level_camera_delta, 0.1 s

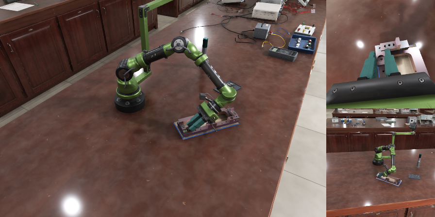R 114 754 790, -75 62 -25, -32 -1 95, 21. Camera 1572, -1 63 77, 100 2 0

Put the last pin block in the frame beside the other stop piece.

R499505498500500500479
